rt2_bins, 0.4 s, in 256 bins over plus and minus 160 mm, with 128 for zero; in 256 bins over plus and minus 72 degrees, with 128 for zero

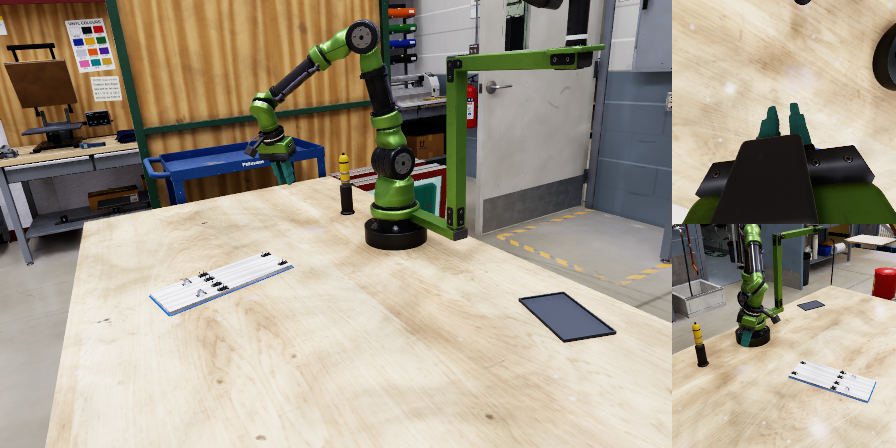R 224 -220 168, -23 -15 -96, -60 80 1, 18. Camera 621 1013 473, -38 -86 -33, -90 43 -8

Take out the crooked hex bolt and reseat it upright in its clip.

0 182 164 106 132 122 118 206
